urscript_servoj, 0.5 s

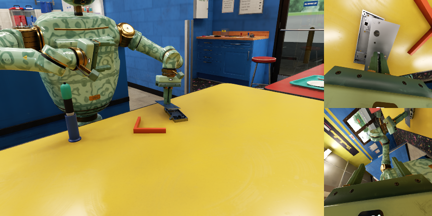R joints 99 50 -92 100 -21 65 -1, 468 -59 314, -27 96 -6, -31 -14 -94, 77. L joints 53 49 -46 117 110 -122 -104, 451 227 70, 3 -14 -99, -34 -93 12, 5. Torso joints 246. Base. Camera 1204 -444 411, -72 61 -35, 65 76 -3
servoj([1.7199, 0.8657, -1.6128, 1.7386, -0.3726, 1.1296, -0.0237]) # right
rq_move(76) # right
servoj([0.9223, 0.8563, -0.8011, 2.0507, 1.9183, -2.1247, -1.8193]) # left
rq_move(243) # left
set_torso([0.246])
set_base([0.000, 0.000, 0.0000])

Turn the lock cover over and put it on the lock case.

servoj([1.7208, 0.8663, -1.6123, 1.7395, -0.3724, 1.1297, -0.0234]) # right
servoj([0.9081, 0.8281, -0.8612, 1.9952, 1.8718, -2.2373, -1.8674]) # left
rq_move(255) # left
